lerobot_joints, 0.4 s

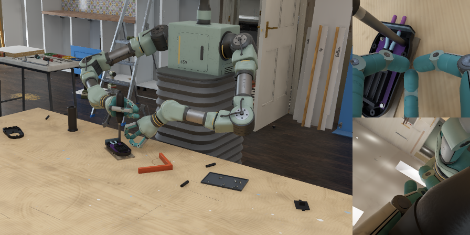R joints 54 51 -84 106 -9 29 -39, 452 -40 173, 17 98 -4, -99 17 -1, 25, tips 0 27 134, 13 13 156, -14 7 155. L joints 45 27 -75 111 -144 53 -103, 425 -81 42, 20 -75 -63, -96 -27 1, 7, tips 0 12 133, 10 -6 132, -10 -6 132. Torso joints 351. Base. Camera 1780 1125 689, -78 -56 -29, -59 81 3
{"right_j1.pos": 53.5, "right_j2.pos": 51.1, "right_j3.pos": -83.8, "right_j4.pos": 106.2, "right_j5.pos": -8.9, "right_j6.pos": 29.3, "right_j7.pos": -38.6, "right_grip.pos": 18, "right_thumb_x.pos": 0.0, "right_thumb_y.pos": 27.4, "right_thumb_z.pos": 134.2, "right_index_x.pos": 13.1, "right_index_y.pos": 12.8, "right_index_z.pos": 155.7, "right_middle_x.pos": -14.4, "right_middle_y.pos": 7.3, "right_middle_z.pos": 155.0, "left_j1.pos": 45.1, "left_j2.pos": 27.5, "left_j3.pos": -74.7, "left_j4.pos": 110.6, "left_j5.pos": -143.8, "left_j6.pos": 52.7, "left_j7.pos": -102.7, "left_grip.pos": 5, "left_thumb_x.pos": 0.0, "left_thumb_y.pos": 11.9, "left_thumb_z.pos": 132.8, "left_index_x.pos": 9.9, "left_index_y.pos": -5.7, "left_index_z.pos": 132.5, "left_middle_x.pos": -10.0, "left_middle_y.pos": -5.8, "left_middle_z.pos": 132.2, "t1.pos": 351.4, "forward.pos": 0.0, "left.pos": 0.0, "turn_left.pos": 0.0}

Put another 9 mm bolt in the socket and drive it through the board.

{"right_j1.pos": 50.0, "right_j2.pos": 50.4, "right_j3.pos": -80.9, "right_j4.pos": 103.0, "right_j5.pos": -7.8, "right_j6.pos": 34.5, "right_j7.pos": -41.5, "right_grip.pos": 21, "right_thumb_x.pos": 6.0, "right_thumb_y.pos": 35.3, "right_thumb_z.pos": 127.4, "right_index_x.pos": 13.2, "right_index_y.pos": 8.4, "right_index_z.pos": 155.6, "right_middle_x.pos": -15.4, "right_middle_y.pos": 5.1, "right_middle_z.pos": 154.6, "left_j1.pos": 45.2, "left_j2.pos": 27.4, "left_j3.pos": -74.7, "left_j4.pos": 110.5, "left_j5.pos": -143.6, "left_j6.pos": 52.7, "left_j7.pos": -102.7, "left_grip.pos": 6, "left_thumb_x.pos": 0.0, "left_thumb_y.pos": 12.0, "left_thumb_z.pos": 132.8, "left_index_x.pos": 10.0, "left_index_y.pos": -6.5, "left_index_z.pos": 132.6, "left_middle_x.pos": -10.1, "left_middle_y.pos": -6.4, "left_middle_z.pos": 132.2, "t1.pos": 350.9, "forward.pos": 0.0, "left.pos": 0.1, "turn_left.pos": 0.0}
